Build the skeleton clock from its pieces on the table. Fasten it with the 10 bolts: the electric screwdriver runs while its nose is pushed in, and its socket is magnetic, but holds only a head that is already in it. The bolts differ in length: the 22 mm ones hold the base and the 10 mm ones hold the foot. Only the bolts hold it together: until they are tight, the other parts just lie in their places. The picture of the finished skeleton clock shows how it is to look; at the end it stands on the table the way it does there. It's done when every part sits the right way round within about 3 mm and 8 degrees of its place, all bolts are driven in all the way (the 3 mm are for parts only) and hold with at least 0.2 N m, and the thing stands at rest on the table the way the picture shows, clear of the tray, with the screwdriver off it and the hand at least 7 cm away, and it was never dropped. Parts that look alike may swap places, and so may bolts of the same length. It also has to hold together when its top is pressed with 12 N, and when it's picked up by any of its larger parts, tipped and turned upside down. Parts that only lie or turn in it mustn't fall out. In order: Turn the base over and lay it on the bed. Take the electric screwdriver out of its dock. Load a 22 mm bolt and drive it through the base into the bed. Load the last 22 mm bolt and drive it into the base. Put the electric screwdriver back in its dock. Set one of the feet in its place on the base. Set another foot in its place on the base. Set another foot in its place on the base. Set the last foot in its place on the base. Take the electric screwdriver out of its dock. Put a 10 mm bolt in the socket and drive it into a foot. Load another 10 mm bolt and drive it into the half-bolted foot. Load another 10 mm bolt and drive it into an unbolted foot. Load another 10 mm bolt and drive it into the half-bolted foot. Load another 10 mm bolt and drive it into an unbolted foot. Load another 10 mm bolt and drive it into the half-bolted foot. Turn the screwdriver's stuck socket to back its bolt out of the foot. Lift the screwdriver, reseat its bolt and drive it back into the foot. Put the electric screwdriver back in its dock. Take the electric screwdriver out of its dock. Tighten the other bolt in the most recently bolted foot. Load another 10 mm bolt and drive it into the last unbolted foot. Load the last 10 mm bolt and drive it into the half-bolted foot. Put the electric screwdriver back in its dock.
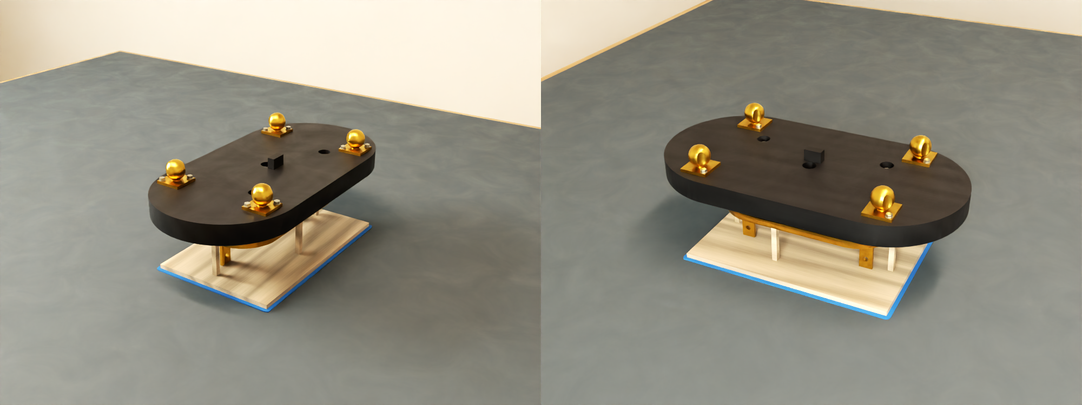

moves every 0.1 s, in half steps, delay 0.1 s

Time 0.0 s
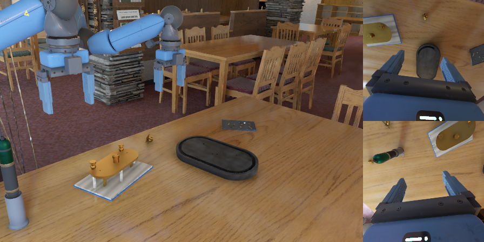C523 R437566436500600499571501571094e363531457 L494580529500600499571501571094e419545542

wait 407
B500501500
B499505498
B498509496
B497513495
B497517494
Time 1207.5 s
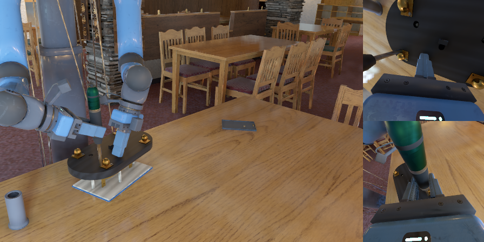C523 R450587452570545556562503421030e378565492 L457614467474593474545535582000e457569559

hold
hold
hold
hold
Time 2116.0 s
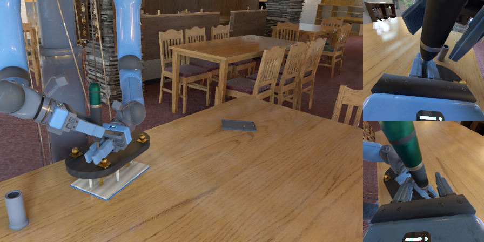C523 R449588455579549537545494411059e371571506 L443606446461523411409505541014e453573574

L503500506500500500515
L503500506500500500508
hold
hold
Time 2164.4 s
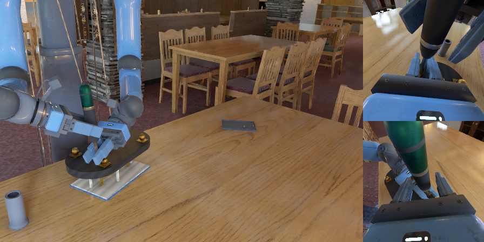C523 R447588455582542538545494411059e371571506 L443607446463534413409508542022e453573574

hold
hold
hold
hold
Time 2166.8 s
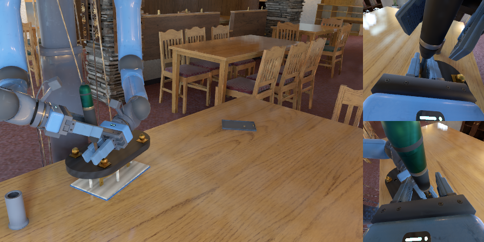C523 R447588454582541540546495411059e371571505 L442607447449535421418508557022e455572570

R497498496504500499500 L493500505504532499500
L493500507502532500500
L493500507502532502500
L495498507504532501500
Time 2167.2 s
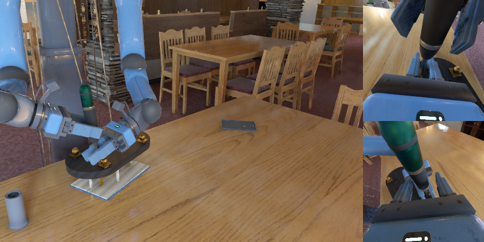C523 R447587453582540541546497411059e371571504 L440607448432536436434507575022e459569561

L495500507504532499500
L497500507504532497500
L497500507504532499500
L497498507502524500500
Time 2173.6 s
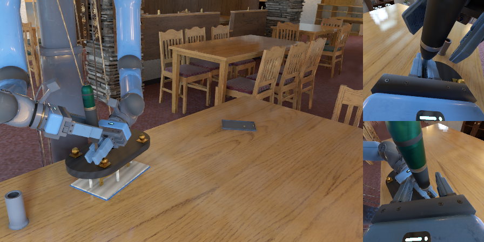C523 R447588453582540541546497411059e371571504 L444607446463538415410506543014e453573574

hold
hold
L500500500
hold
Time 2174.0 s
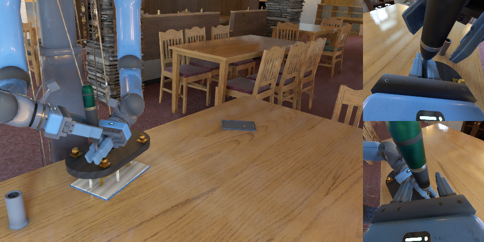C523 R447588454582540541546497411059e371571504 L444607446462538415410506543014e453573574

hold
hold
hold
hold
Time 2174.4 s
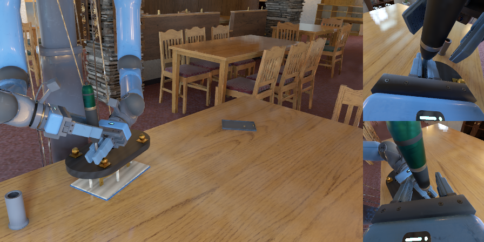C523 R447588454582540541546497411059e371571504 L444607446462538415410506543014e453573574

hold
hold
hold
hold
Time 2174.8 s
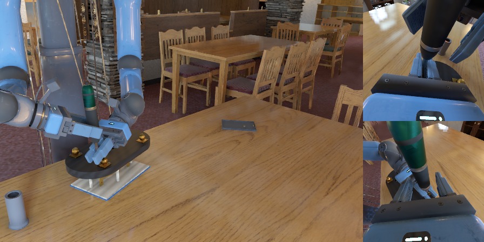C523 R447588453582540541546497411059e371571504 L444607446462538416410505543014e453573573

hold
hold
hold
hold
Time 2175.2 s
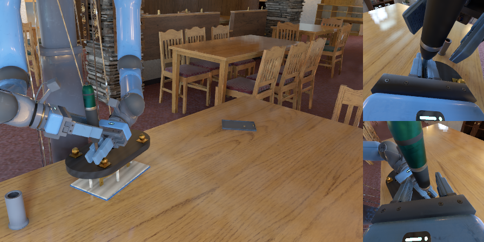C523 R447588454582540541546497411059e371571504 L444607446462538415410505543014e453573574

hold
hold
hold
hold
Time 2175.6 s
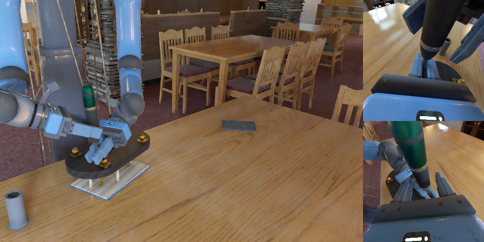C523 R447588454582540541546497411059e371571504 L444607446462538415410505543014e453573573

hold
hold
hold
hold
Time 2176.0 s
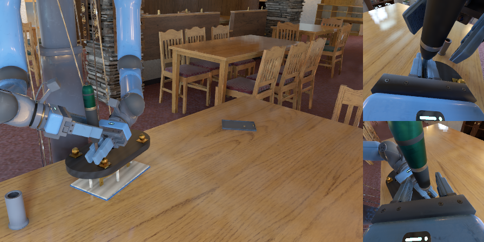C523 R447588454582540541546497411059e371571504 L444607446462538415410505543014e453573573

hold
hold
hold
hold
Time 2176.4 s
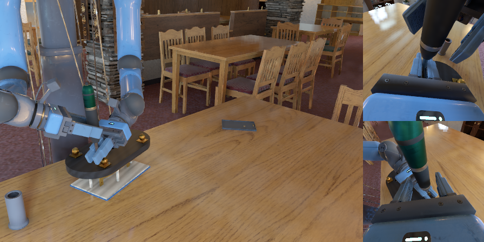C523 R447587454582540541546497411059e371571504 L444607446462538415410505542014e453573573

hold
hold
hold
hold
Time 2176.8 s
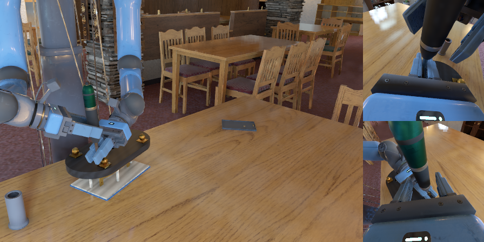C523 R447587454582540541546497411059e371571504 L444607446463538415410505543014e453573574

hold
hold
hold
hold
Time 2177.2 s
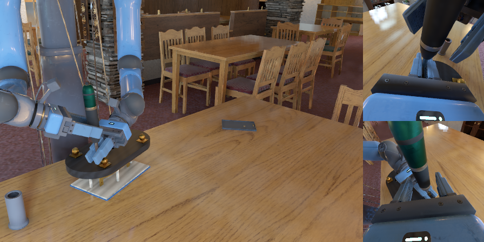C523 R447587454582540541546497411059e371571504 L444607446462538416410505543014e453573574

hold
hold
hold
hold
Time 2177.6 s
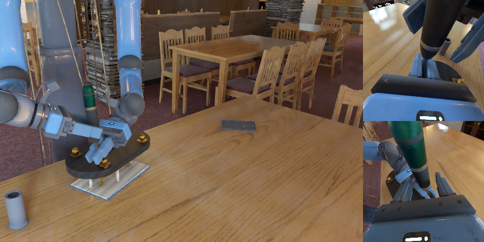C523 R447587454582540541546497411059e371571504 L444607446462538416410505543014e453573574

L498500498500500502514
L498500498500500502508
hold
hold
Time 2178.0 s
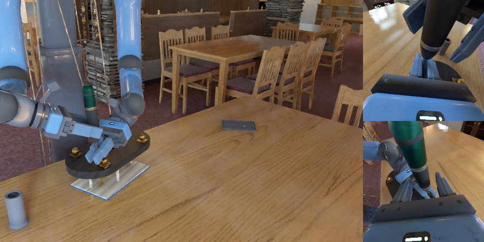C523 R447587454582540541546497411059e371571504 L444607446462538416410505543019e453573574

hold
hold
hold
hold
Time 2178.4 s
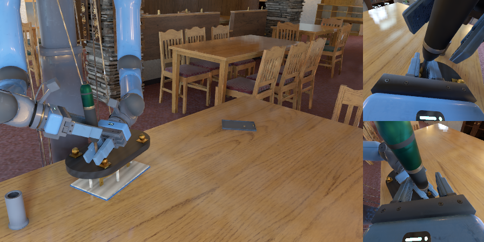C523 R447588453582540541546497411059e371571504 L443607446462538416410504543022e453573573

hold
hold
hold
hold
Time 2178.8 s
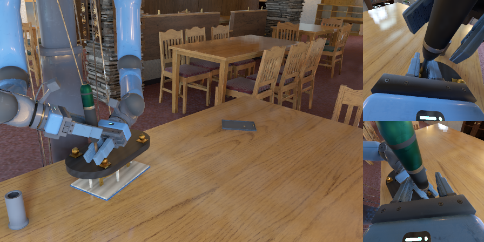C523 R447588453582540541546497411059e371571504 L444607446462538416410504543022e453573573

hold
hold
hold
hold
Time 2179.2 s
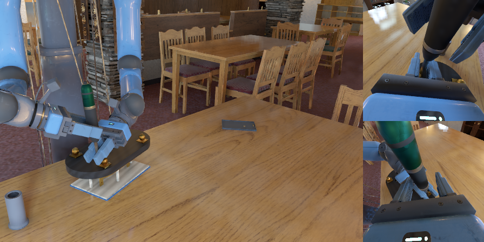C523 R447588454582540541546497411059e371571504 L444607446462538416410504543022e453573573

hold
hold
hold
hold
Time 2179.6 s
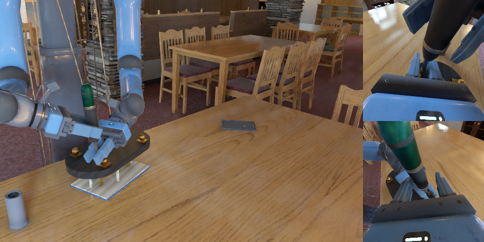C523 R447588453582540541546497411059e371571504 L444607446462538416410504543022e453573573

hold
hold
hold
hold
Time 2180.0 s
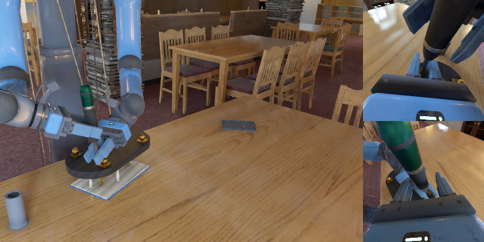C523 R447588453582540541546497411059e371571504 L444607446462538416410504543022e453573573

hold
hold
hold
hold
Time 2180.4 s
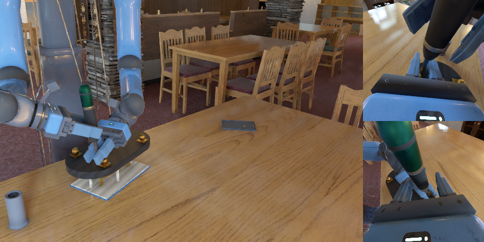C523 R447588453582540541546497411059e371571504 L444607446462538416410504543022e453573573

hold
hold
hold
hold
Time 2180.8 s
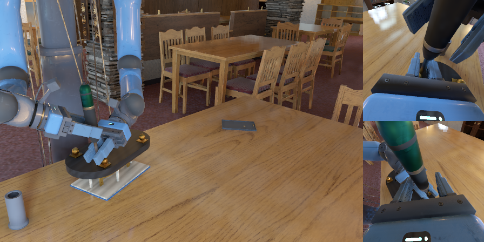C523 R447588453582540541546497411059e371571504 L444607446462538416410504543022e453573573

hold
hold
hold
hold
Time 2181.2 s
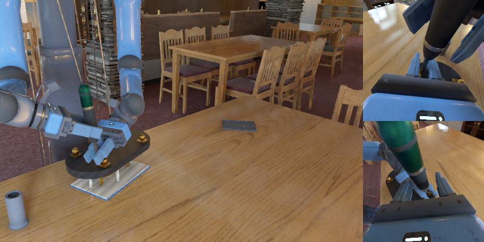C523 R447588453582540541546497411059e371571504 L444607446462538416410504543022e453573573

hold
hold
hold
hold
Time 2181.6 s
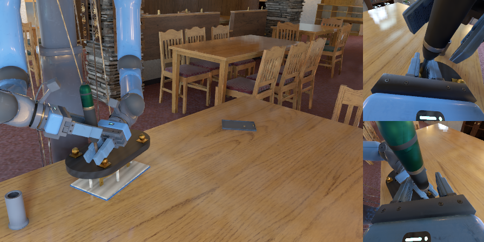C523 R447588453582540541546497411059e371571504 L444607446462538416410504543022e453573573

hold
hold
hold
hold
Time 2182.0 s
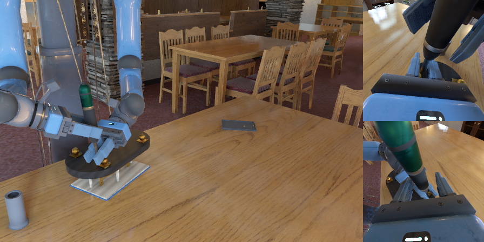C523 R447588453582540541546497411059e371571504 L444607446462538416410504543022e453573573

hold
hold
hold
hold
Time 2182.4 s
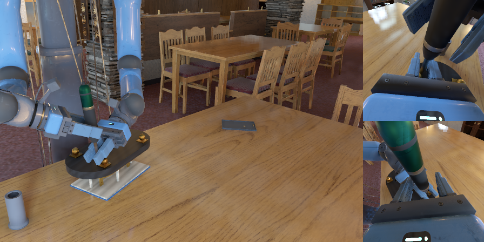C523 R447588453582540541546497411059e371571504 L444607446462538416410504543022e453573573

hold
hold
hold
hold
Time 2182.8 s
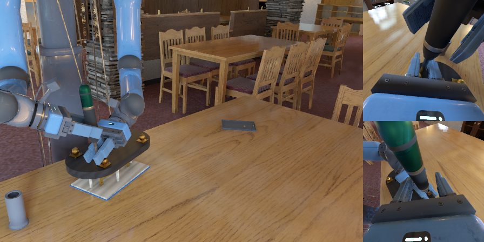C523 R447588453582540541546497411059e371571504 L444607446462538416410504543022e453573573

hold
hold
hold
hold
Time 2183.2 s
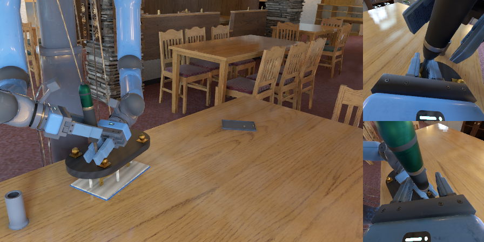C523 R447588453582540541546497411059e371571504 L444607446462538416410504543022e453573573

hold
hold
hold
hold
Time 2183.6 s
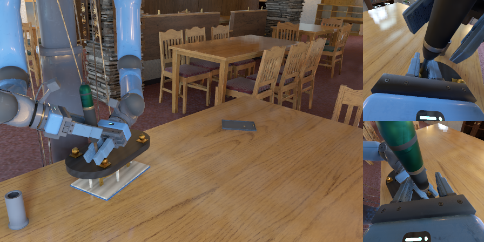C523 R447588453582540541546497411059e371571504 L444607446462538416410504543022e453573573

hold
hold
hold
hold
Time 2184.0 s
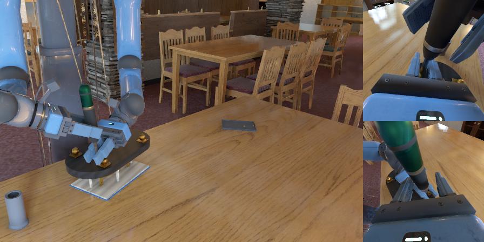C523 R447588453582540541546497411059e371571504 L444607446462538416410504543022e453573573

hold
hold
L498500500500506500500
L494500503500518500500
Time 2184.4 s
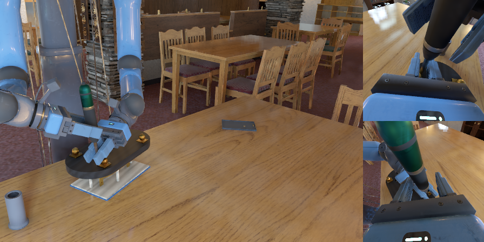C523 R447588453582540541546497411059e371571504 L443607446462538416410504543022e453573573

L492498503500528500500
L492500503500532500500
L494500503500532502500
R500498502 L495500505500532502500
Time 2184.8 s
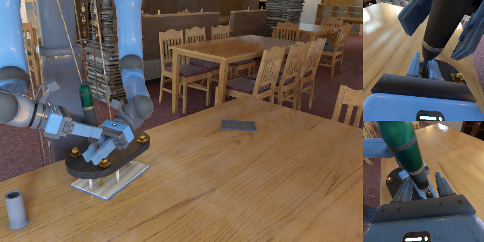C523 R447588453582540541546497411059e371571504 L442607447445537425421505561022e456572568

R500498502 L495500507500532500500
L493500507500532500500
L493498507502532500500
L495500507502532500500
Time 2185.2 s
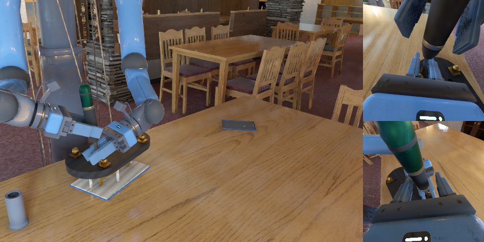C523 R447587454582540541546497411059e371571504 L441607448429537440437504578022e460568559

L497502507500532500500
L495500507500532500500
L495498507502526500500
L497500505502514500500
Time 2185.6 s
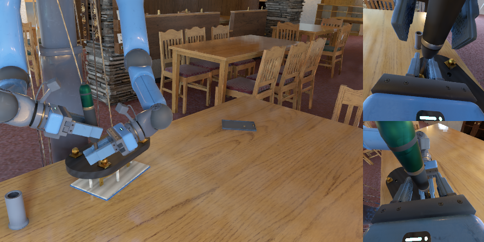C523 R447587454582540541546497411059e371571504 L440607449417537459457505590022e464563547

hold
hold
L500498500
hold
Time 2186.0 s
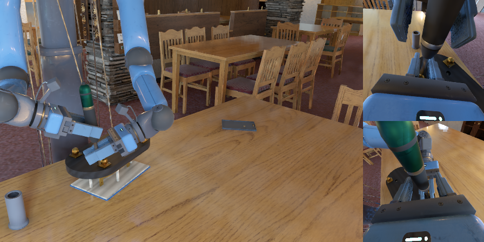C523 R447587454582540541546497411059e371571504 L439607450415537462461504592022e466561544

hold
hold
hold
hold
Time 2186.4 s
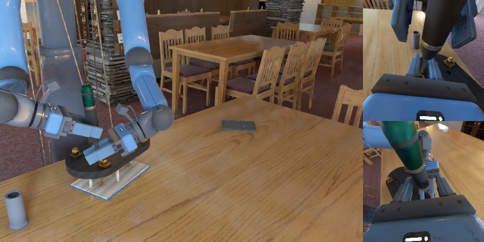C523 R447587454582540541546497411059e371571504 L439607450415537462461504592022e466561544

hold
hold
hold
hold
